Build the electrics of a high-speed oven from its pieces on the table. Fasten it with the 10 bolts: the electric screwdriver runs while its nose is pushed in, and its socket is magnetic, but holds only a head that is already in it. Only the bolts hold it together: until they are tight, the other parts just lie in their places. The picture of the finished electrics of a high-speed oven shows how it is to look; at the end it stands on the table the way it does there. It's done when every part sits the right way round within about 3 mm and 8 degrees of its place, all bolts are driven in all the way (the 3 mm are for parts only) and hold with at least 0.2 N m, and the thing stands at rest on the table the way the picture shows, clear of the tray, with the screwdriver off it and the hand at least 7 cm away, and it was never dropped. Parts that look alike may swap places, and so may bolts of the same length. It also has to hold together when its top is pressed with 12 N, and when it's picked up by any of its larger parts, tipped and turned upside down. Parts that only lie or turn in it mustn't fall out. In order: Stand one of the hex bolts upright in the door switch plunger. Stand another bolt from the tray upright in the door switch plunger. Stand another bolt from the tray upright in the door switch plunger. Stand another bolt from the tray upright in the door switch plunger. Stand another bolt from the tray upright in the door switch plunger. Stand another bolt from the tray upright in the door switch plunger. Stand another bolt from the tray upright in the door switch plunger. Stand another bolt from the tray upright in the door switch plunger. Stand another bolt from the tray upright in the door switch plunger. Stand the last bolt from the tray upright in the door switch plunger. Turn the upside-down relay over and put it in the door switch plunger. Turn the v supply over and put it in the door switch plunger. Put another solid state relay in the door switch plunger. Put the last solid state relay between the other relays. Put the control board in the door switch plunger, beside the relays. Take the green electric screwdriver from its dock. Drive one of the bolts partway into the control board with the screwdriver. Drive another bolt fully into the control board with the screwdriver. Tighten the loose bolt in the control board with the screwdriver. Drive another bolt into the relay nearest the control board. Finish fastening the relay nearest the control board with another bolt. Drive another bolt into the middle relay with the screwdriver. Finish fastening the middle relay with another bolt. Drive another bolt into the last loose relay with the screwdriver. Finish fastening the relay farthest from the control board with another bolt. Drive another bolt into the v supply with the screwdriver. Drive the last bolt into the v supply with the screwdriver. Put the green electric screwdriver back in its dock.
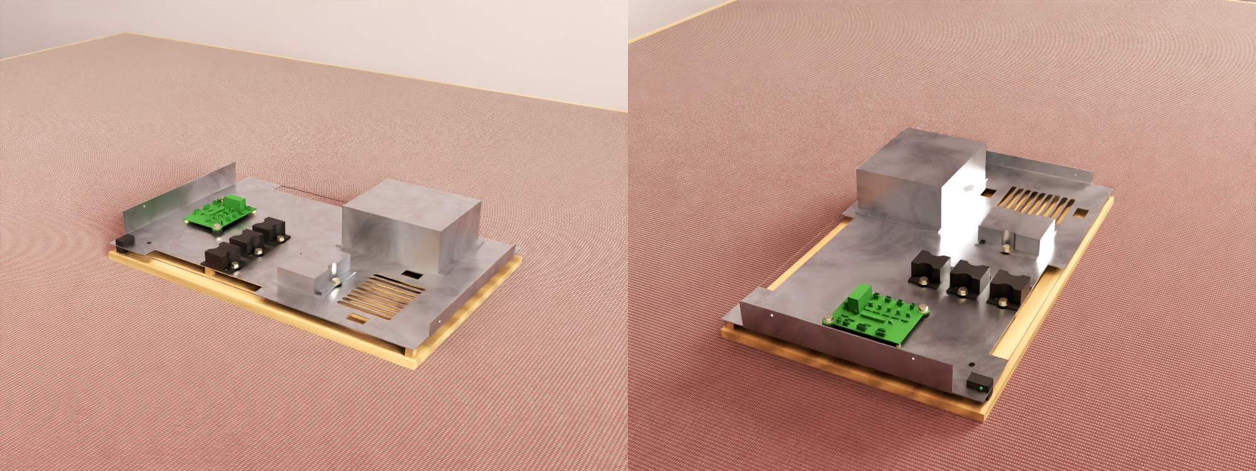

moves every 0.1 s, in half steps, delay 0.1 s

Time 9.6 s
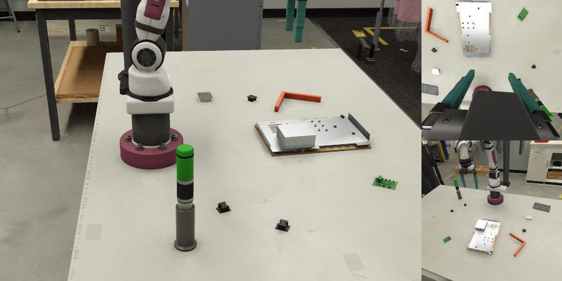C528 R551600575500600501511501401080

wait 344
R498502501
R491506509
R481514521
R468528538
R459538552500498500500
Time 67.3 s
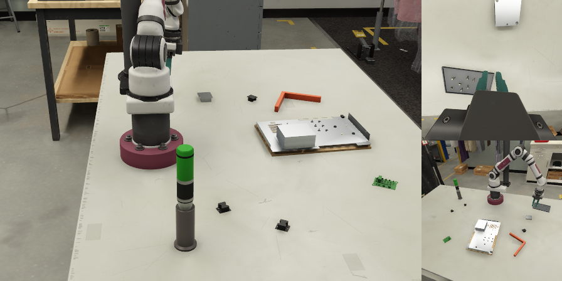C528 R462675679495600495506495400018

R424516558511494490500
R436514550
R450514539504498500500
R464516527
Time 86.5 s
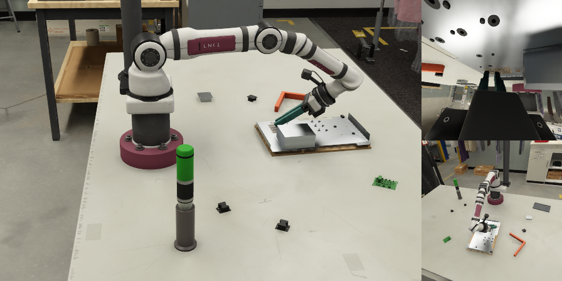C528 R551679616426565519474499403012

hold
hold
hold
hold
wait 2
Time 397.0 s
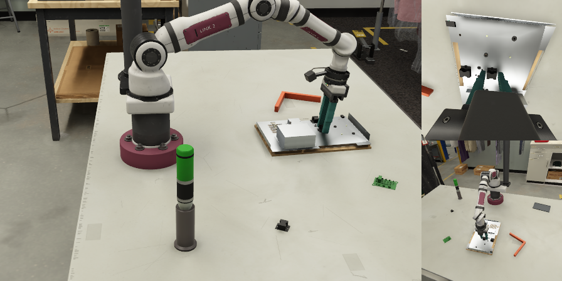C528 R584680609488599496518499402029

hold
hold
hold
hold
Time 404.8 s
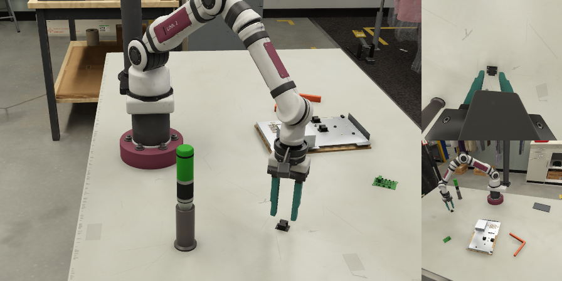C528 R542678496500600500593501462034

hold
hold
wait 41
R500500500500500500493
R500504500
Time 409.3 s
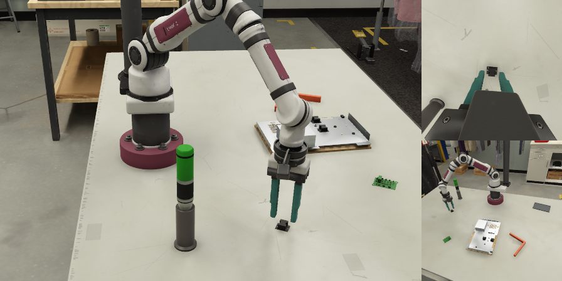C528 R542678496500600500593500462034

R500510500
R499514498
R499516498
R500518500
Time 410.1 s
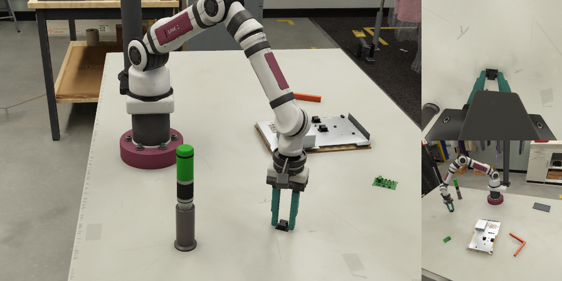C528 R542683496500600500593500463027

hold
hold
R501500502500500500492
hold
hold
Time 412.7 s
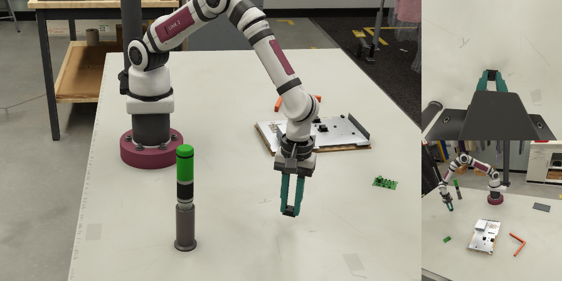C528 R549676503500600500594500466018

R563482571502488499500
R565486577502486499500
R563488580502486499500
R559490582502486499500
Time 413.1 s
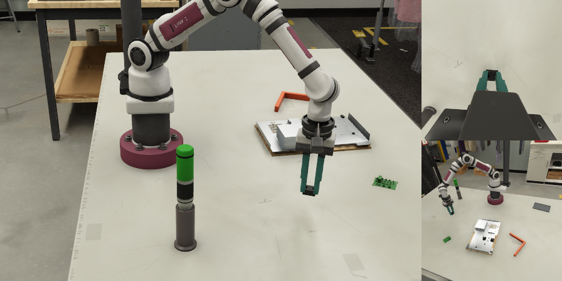C528 R562672519499600499597501476018

R556492586501486497500
R549494589501486497500
R544494592502486499500
R540496594502486499500
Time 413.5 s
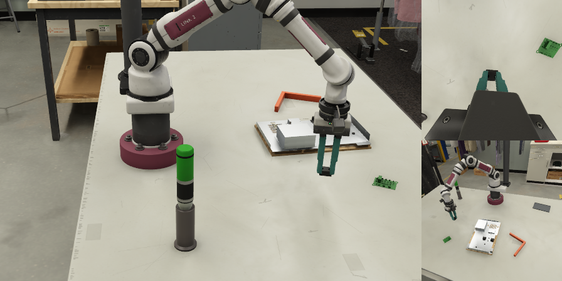C528 R573670538500600499599500486018

R536498594502488499500
R531498594502488499500
R526500597502486499500
R524500602502486499500
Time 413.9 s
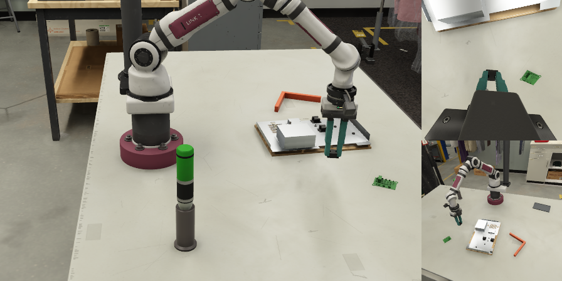C528 R581669558500600499600500496018

R521502604502486499500
R518504603502486499500
R513504601502486499500
R508504601502486499500
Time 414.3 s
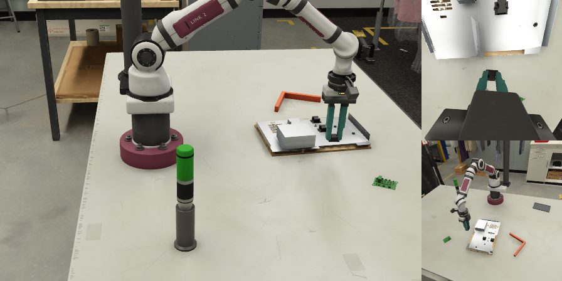C528 R585670580500600498600500506018

R501506600502486499500
R496510598502488499500
R494512595502490499500
R494512586502492499500
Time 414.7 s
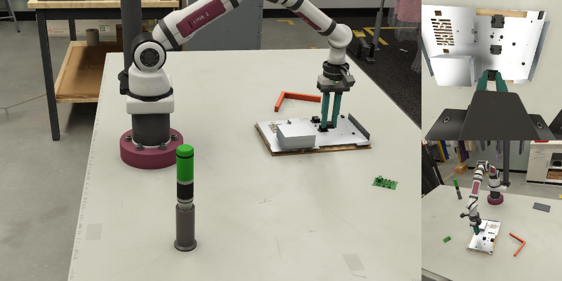C528 R584672604500600498599500517018

R493514571
R494516555
R496518533503500501500
R499518516
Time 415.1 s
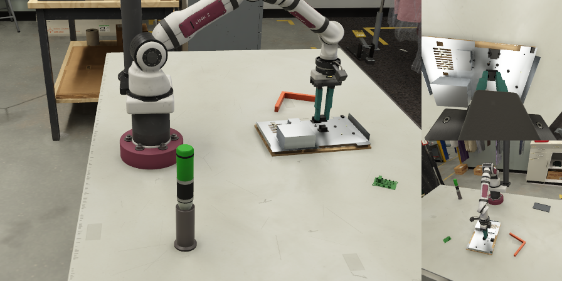C528 R583674616501600498598500518018

R499516507
R500510504
R501506502
hold
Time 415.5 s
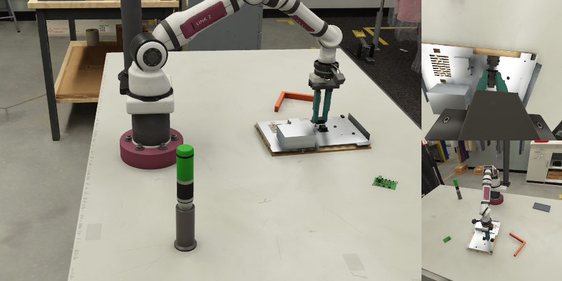C528 R583677617500600499598500518018

hold
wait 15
R500502500
R498504501502500499500
R498506501
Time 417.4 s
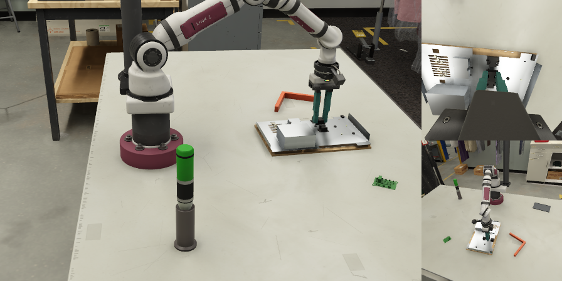C528 R583678617500600499598500518018

R501508502
R501510502
R501508502
R500506500
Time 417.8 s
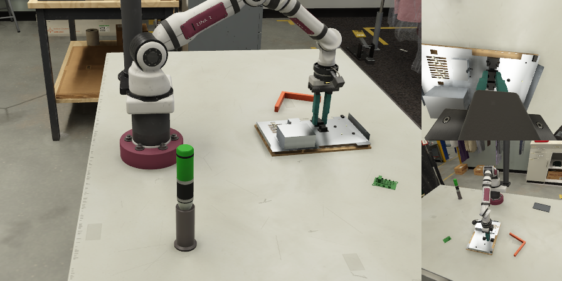C528 R583680617500600500598500518018

R500504500
hold
R500502500
hold
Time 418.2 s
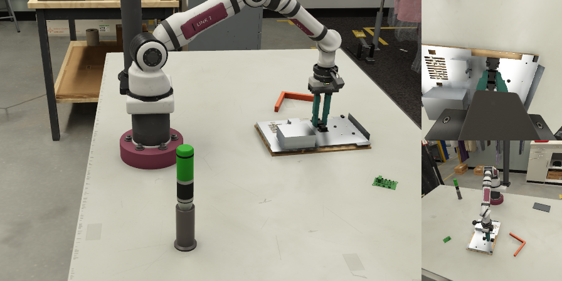C528 R583680617501600500598499518018

hold
hold
hold
hold
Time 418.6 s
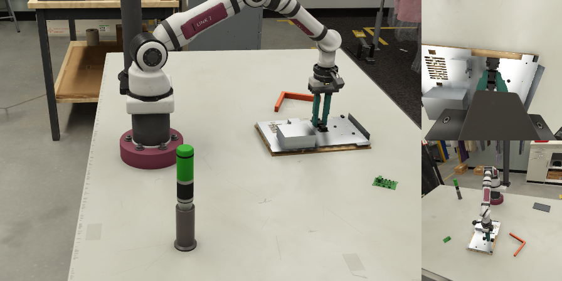C528 R583680617501600500598499518018

R500500500
R500500500500500500514
R500500500500500500507
hold
hold
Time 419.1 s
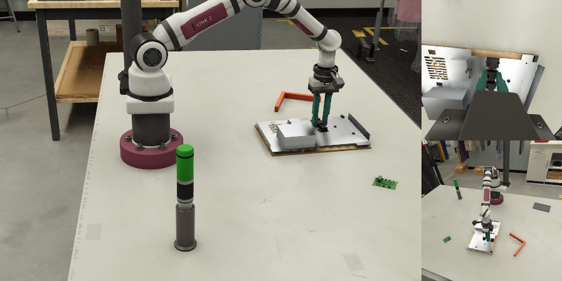C528 R583680617501600500598499518032

hold
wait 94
R500498500
R500494500
R500488500
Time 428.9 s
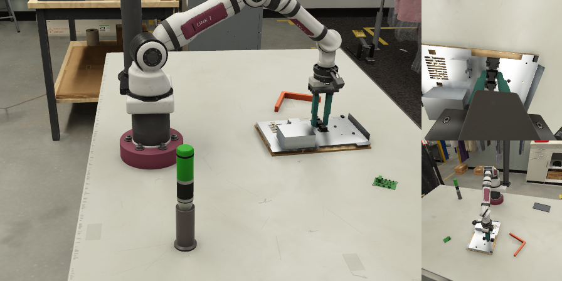C528 R583679617501600500598499518025

R500478500
R501470497500502500500
R504466491500508500500
R509466482502518499500
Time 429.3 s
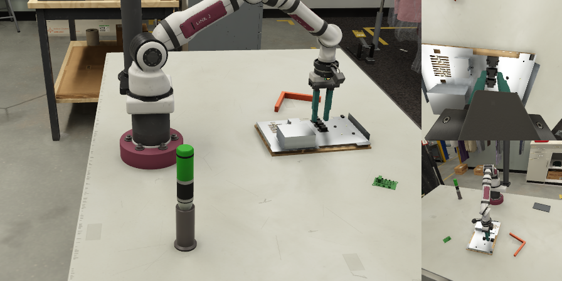C528 R583675617501600500599499517025

R511476472502526499500
R512484465502532499500
R512490462502536499500
R514492462502536499500
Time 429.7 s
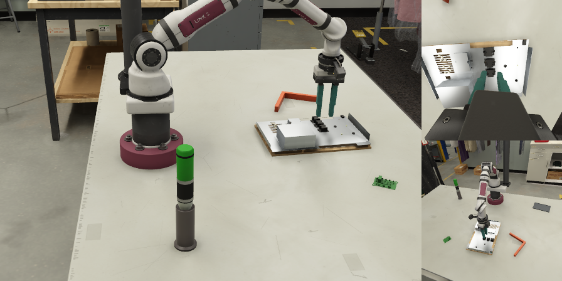C528 R586670611502600501600498496025

R514494462502536499500
R515496459502536499500
R515496459501536497500
R514498462501536497510
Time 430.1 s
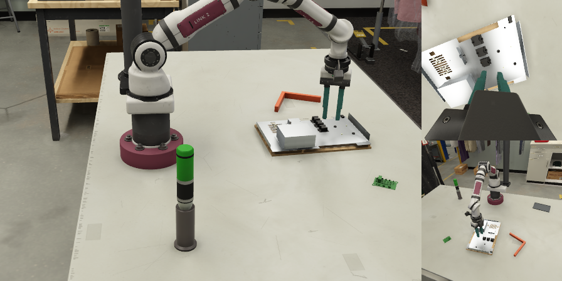C528 R589668602503600502595498469025

R514498462502536499500
R514498462502536499500
R514498462501536497500
R514498462501536497500
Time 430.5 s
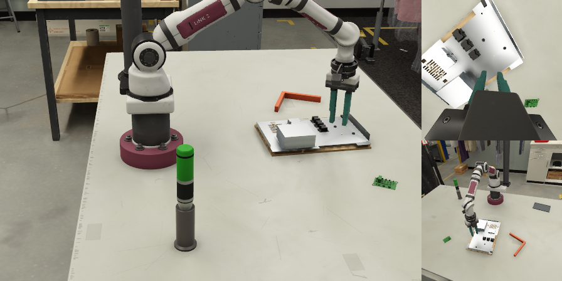C528 R592668593505600503581497442035

R514498462500536500500
R516500461500536500500
R516502461501536497500
R514502462501536497500
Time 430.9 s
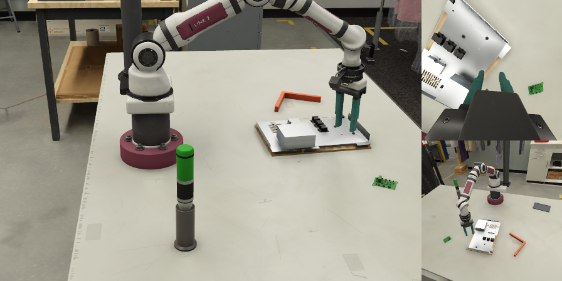C528 R595668585506600502565498424035

R512502461501534497500
R512500461501534497500
R513500460501536497500
R514502462501536497500
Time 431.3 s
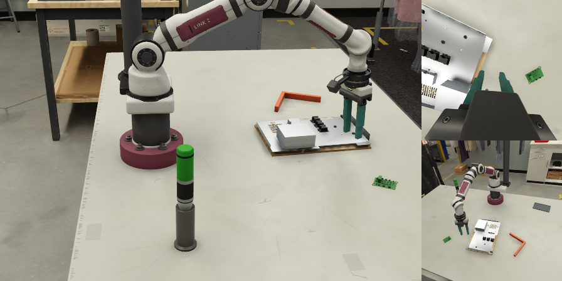C528 R598668576508600501542498409035

R512502462501536497500
R514500462501536497500
R513504460501536497500
R513506460501536497500
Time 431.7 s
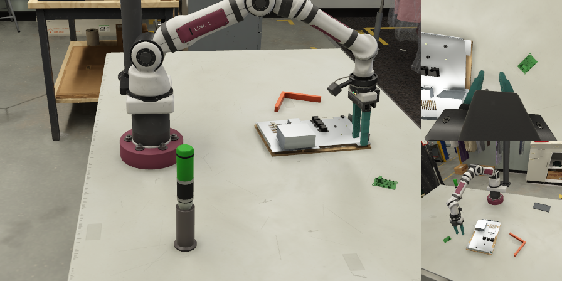C528 R601669567510599500512498401035

R515504459501536497500
R514504462501536497500
R514504462501536497500
R514506462501534497500
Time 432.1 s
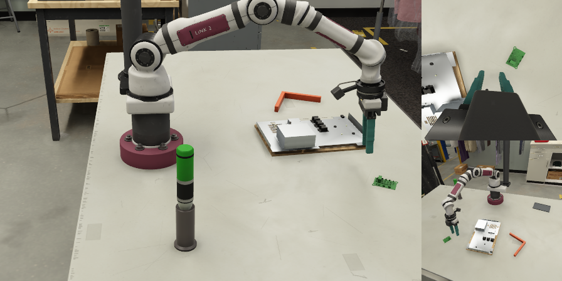C528 R604669559511599498488499401035

R514508462501534497500
R514510462499532498500
R516514461499524498500
R515520463499516498500
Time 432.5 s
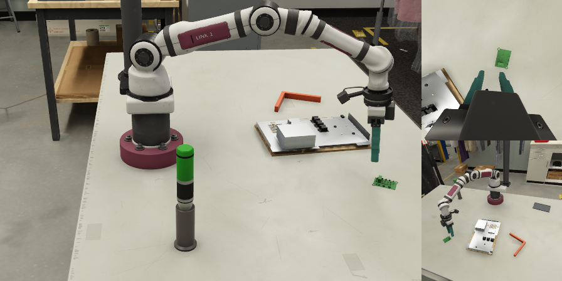C528 R607671551511599496464500407035

R512524474
R508522485
R504516494
R501510497
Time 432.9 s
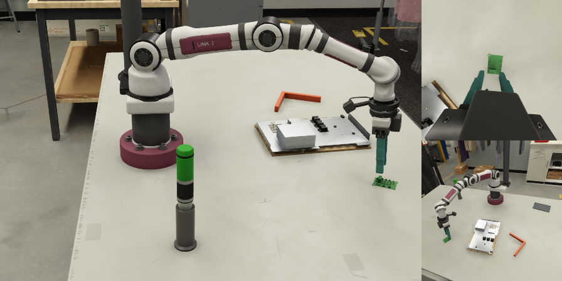C528 R609676546511599495460500408035

hold
hold
hold
hold
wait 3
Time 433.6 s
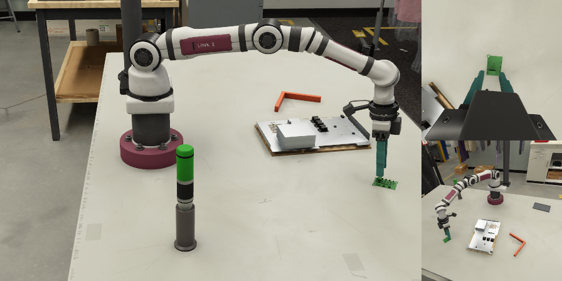C528 R609677546512599495460500408035

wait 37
R500502500500500500492
R502504499
R502508499
R501514497499500498500
R503518496
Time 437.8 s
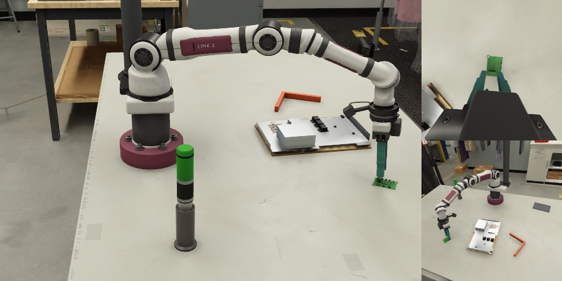C528 R609679545512599495460500408027

R503518496
R503516496
R502512499
R500508500
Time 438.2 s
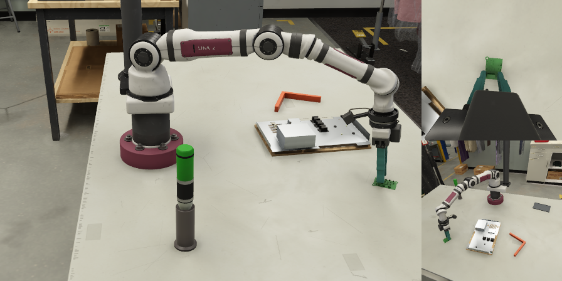C528 R610682545512599495460500408027

hold
hold
R502500499500500500492
hold
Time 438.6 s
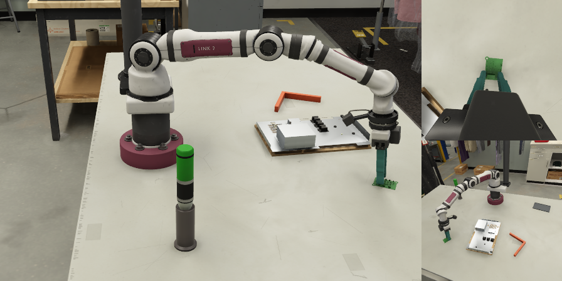C528 R610683545512599495460500408025

R500500500
R500500500500500500492
hold
hold
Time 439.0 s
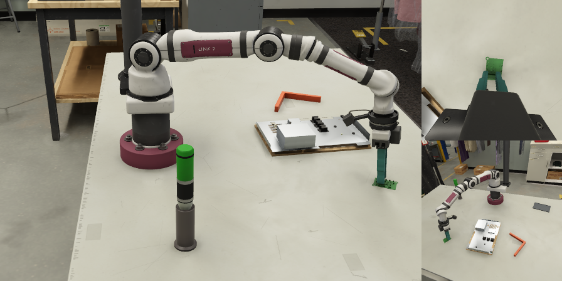C528 R610683545512599495460500408017

hold
R500500500500500500493
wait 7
R500498500
R501494502
R501484502500498500500
R498472501500496500500
R498466501500490500500
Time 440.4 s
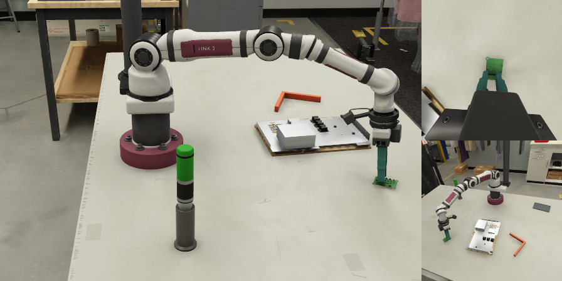C528 R610680545513599495461500408017

R499462503500482500500
R500462504500472500500
R498464510500466500500
R496472518501464502500
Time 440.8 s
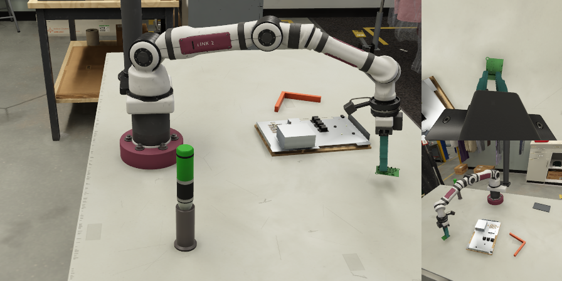C528 R610671546514599497480500402017

R495480530501464502500
R495488534500464500500
R494494537500462500500
R492496538500462500500
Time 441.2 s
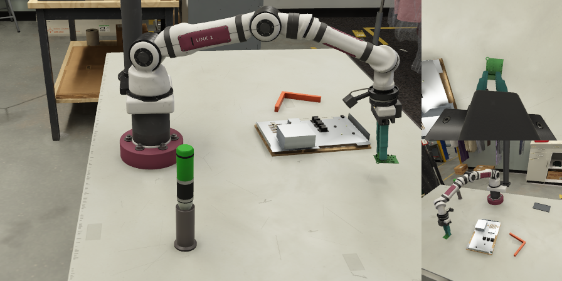C528 R609668553514599501508500400017

R493498539501464502500
R493500539501464502500
R495500538500464500500
R494500537500464500500
